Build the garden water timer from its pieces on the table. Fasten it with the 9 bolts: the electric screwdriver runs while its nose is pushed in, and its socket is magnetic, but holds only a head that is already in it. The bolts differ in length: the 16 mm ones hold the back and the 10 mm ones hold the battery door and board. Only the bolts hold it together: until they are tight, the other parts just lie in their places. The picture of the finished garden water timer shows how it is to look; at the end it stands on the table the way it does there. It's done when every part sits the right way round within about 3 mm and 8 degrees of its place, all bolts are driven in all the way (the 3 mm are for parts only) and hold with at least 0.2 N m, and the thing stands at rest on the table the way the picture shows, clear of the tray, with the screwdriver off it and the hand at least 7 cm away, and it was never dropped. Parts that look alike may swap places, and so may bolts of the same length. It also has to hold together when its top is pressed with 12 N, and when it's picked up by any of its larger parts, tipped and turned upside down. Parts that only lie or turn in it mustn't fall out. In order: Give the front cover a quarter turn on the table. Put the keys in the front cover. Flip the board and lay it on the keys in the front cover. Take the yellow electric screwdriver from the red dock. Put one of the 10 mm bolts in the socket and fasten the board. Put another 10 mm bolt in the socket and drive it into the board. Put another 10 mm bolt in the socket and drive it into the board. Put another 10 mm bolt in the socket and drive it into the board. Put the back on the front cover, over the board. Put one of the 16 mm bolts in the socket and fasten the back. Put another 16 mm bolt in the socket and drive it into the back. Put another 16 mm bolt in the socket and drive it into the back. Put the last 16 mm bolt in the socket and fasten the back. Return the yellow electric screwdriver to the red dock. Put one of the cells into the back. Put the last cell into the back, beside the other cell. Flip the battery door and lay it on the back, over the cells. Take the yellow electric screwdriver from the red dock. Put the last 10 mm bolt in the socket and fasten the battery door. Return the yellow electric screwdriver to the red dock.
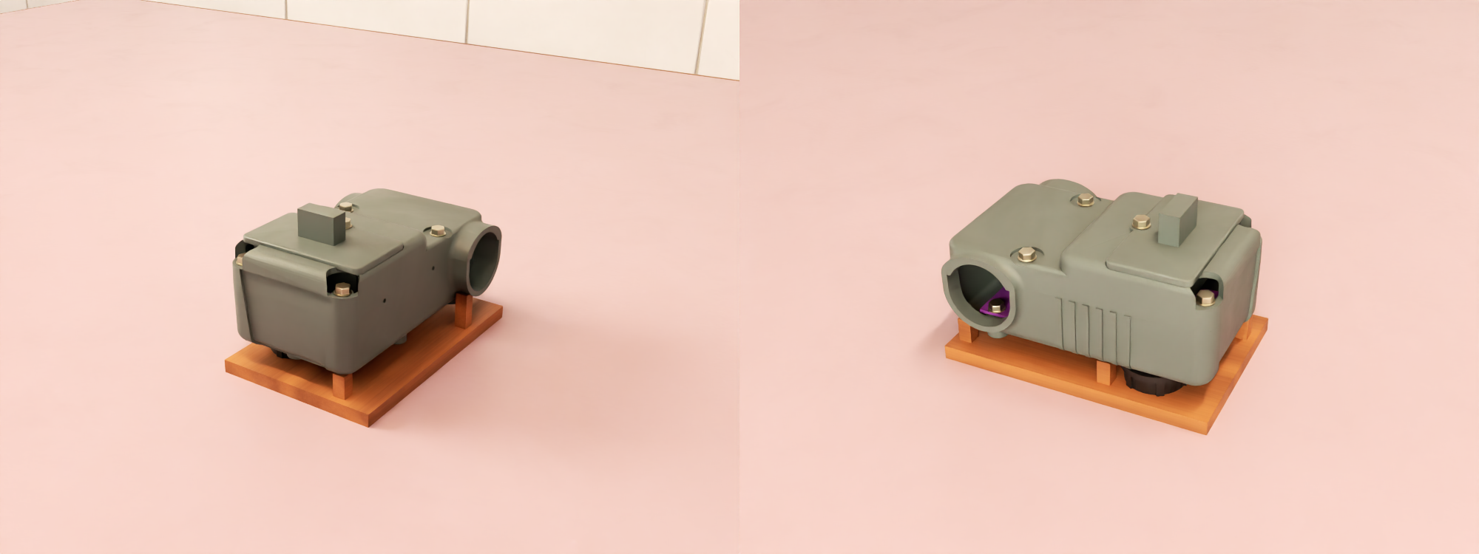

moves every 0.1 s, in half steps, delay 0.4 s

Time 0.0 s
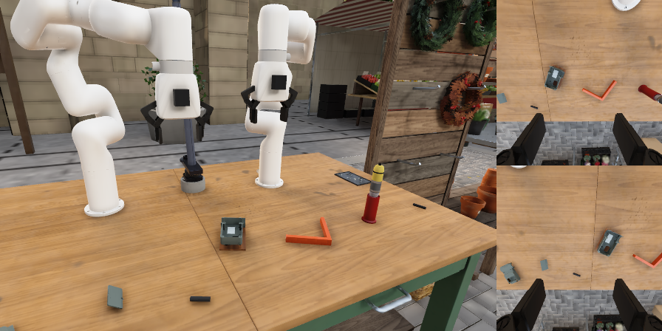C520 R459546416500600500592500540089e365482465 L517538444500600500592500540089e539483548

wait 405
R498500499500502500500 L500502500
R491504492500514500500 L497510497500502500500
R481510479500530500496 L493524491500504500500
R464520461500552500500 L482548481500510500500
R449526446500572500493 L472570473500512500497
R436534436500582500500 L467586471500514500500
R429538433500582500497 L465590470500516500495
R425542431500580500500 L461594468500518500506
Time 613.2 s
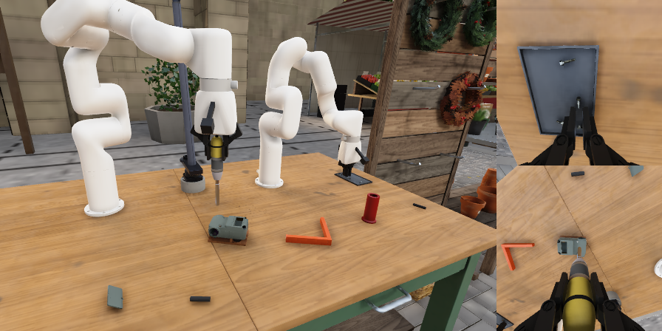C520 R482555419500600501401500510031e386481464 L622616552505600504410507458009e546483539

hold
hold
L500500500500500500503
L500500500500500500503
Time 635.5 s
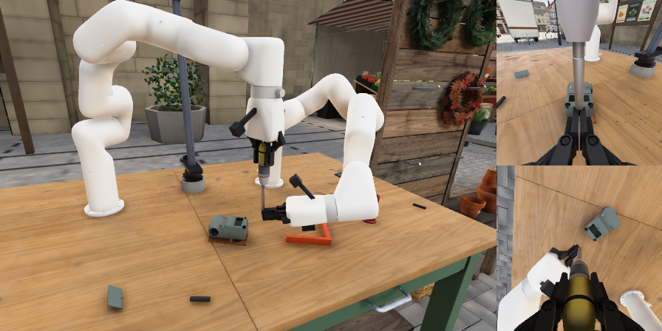C520 R513559421501600500433501574031e410490451 L517599421403521515515500599002e584521496

R500498500502462501500
R502498501502462501500
R500498500500460500500
R500498500502460501500
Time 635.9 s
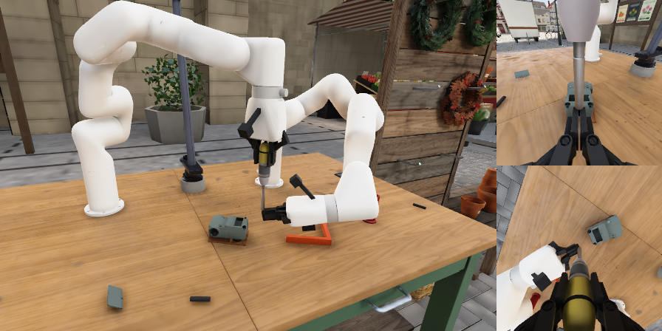C520 R513559421501600500415501553031e410490451 L517599421403521515515500599002e584521496

R498498499502462501500
R500498500502462501500
R499498502500462500500
R499498502500462500500
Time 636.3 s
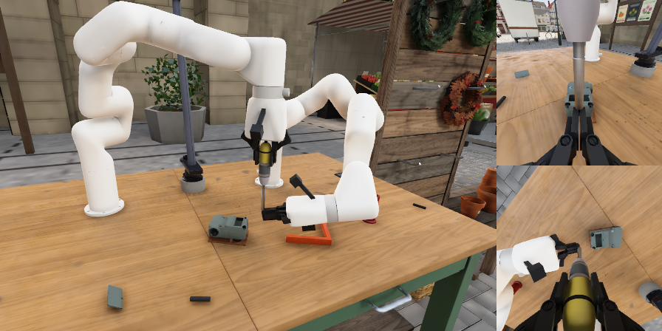C520 R513559421501600500403500526031e410491450 L517599421403521515515500599002e584521496

R500498500502462501500
R500498500501460503500
R500498500501474503500
R500498500502496501500
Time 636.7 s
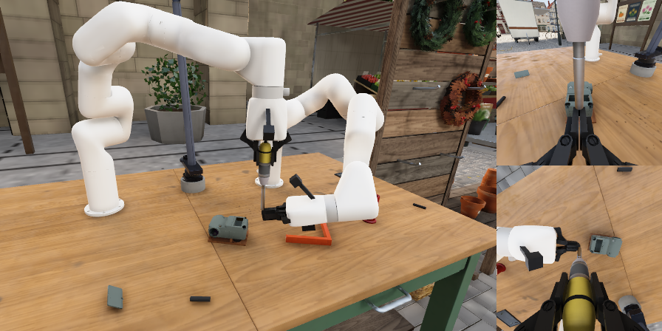C520 R513559421501600500400501498031e410491449 L517599421403521515515500599002e584521496

R501498498502512501500
R500498500500516500500
R500498500499512502500
hold
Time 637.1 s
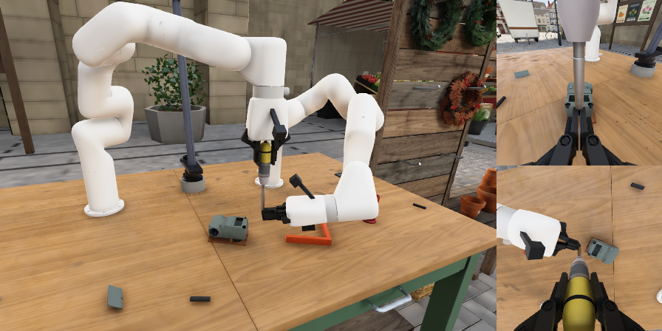C520 R514559421500600501403500476031e410491449 L517599421403521515515500599002e584521496

R498498499502502501500
hold
hold
hold
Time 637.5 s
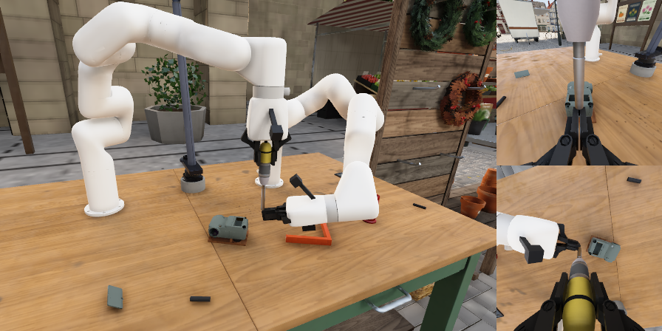C520 R514559421500600500401500485031e410491449 L517599421403521515515500599002e584521496

hold
hold
hold
hold
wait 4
